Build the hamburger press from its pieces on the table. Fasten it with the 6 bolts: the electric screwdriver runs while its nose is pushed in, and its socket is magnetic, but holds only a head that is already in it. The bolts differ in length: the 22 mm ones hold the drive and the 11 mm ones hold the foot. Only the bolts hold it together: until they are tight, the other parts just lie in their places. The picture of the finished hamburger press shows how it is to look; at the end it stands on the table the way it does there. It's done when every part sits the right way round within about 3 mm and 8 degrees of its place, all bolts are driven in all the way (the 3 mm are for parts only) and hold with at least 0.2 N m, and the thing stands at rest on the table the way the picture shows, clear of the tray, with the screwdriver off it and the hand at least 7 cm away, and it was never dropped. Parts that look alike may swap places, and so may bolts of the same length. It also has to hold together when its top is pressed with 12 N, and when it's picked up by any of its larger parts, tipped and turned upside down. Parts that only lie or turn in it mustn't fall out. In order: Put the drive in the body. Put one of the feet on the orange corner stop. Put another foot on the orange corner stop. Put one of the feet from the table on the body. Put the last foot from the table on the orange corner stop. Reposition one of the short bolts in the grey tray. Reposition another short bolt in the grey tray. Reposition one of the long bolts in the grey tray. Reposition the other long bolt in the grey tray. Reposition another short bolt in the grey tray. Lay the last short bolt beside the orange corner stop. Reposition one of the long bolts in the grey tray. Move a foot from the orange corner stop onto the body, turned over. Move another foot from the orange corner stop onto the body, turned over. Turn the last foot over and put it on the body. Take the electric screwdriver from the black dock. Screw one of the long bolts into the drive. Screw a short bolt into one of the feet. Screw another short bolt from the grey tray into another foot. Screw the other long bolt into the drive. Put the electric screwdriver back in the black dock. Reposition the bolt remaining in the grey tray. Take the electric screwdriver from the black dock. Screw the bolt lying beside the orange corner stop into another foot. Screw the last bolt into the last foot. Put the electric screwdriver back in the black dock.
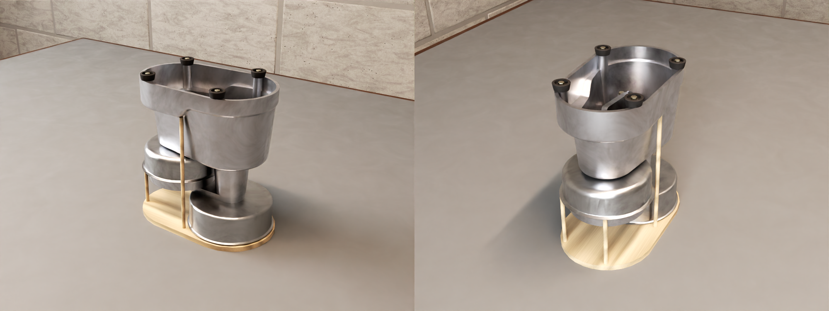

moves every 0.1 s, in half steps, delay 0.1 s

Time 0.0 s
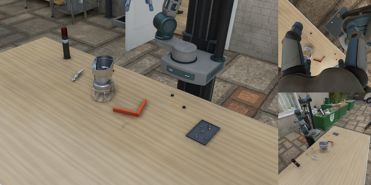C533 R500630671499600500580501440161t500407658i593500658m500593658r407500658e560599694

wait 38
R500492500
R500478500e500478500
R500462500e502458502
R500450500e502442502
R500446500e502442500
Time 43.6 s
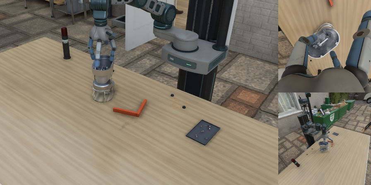C533 R459668586501600500400501508089t500445666i624500639m500553666r376500638e498612642

Rt500480494m500519494
hold
hold
hold
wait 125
Re515500503
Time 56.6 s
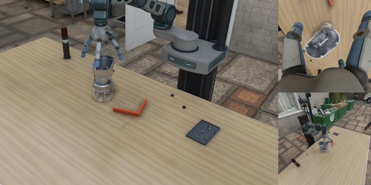C533 R459668586501600500400501508161t500407658i624500639m500593657r376500638e498612642

hold
Re521502501
hold
Re520506498
Rt500501500m500499500e519512492
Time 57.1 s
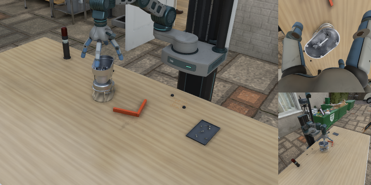C533 R459669587501600500400501508161t500407658i624500638m500593657r376500638e501612643

R503494497t500512500m500488500
R510482491
R521478483t500510499m500489500
R537490475500500500500t500510499m500489499e523470491
R554502465t500511500m500489500e533452490
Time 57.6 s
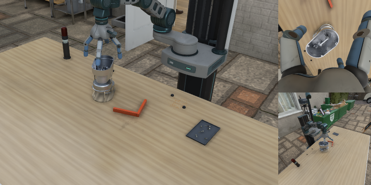C533 R461666585501600500400500508144t500419658i624500638m500581658r376500638e504612641

R565510461t500511500m500489500
R571524461500498500500t500512500m500488500
R577528458t500511500m500489500
R579530461t500511500m500489500
R578534466t500512500m500488500
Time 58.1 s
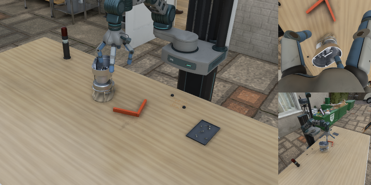C533 R478669575500600500400500507109t500437658i624500638m500565658r376500638e513606637

R577536470500498500500t500512500m500488500
R578538472t500512497m500488500
R580540474t500512486m500488493
R581542475498498498500t500511479m500488483
R581542477498496498500t500512475m500488477e534512488
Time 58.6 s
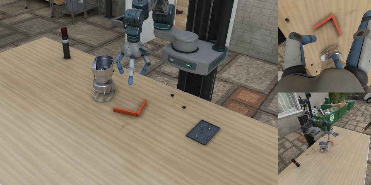C533 R499679566500600501400500507073t500456653i624500638m500548657r376500638e522606634

R580544480t500511483m500488476
R580544484500498500500t500511491m500489484
R579546488500498500500t500509497m500490491e526488486
R578542492m500491497e521474483
R577542495500498498500t500504500e520474479
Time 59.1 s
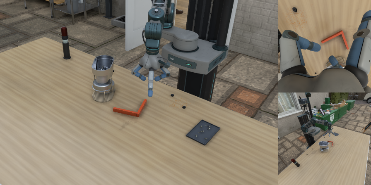C533 R520691561500600500400500504036t500474628i624500638m500529629r376500638e530607630

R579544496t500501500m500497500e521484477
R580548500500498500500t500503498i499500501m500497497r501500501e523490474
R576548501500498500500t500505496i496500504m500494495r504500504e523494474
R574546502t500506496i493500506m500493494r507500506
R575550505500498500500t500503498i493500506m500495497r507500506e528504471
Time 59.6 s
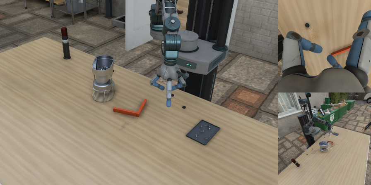C533 R541703561500600500400500503023t500480626i623500639m500522625r377500639e536603623

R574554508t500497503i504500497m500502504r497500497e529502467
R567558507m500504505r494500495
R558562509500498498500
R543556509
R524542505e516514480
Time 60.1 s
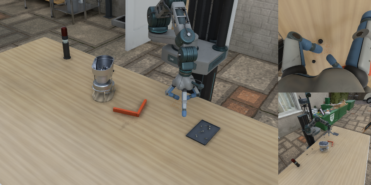C533 R559718562500600501400500502023t500479627i623500639m500521627r377500639e544607615

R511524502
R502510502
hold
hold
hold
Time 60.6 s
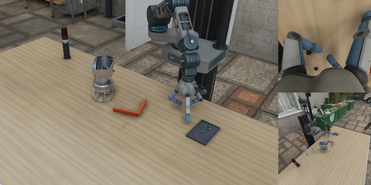C533 R562724563501600500400501501024t500479627i624500638m500521627r376500638e547609612

hold
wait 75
R498492502
R495478507500496500500e497476503
R487472525500488500500
R477474550500478500500e486452530
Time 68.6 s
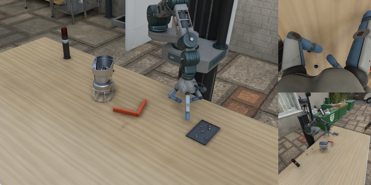C533 R562721564501600500400501499024t500479627i624500638m500521627r376500638e546607613

R466482575500466500500
R459492589500456500500e480452546
R460506587500458500500
R468518575502466502500
R479526550502480502500
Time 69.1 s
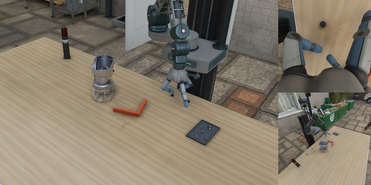C533 R552720584501600499406501467024t500479627i624500638m500521627r376500638e542595623

R487528525
R494522510500498500500
hold
hold
hold
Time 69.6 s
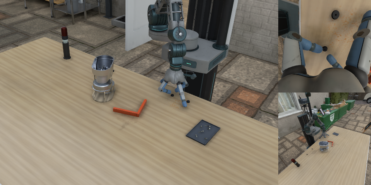C533 R550724590500600500408500461024t500479627i624500638m500521627r376500638e542596624

hold
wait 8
R498504500
R496512501
R496518501
R498520502
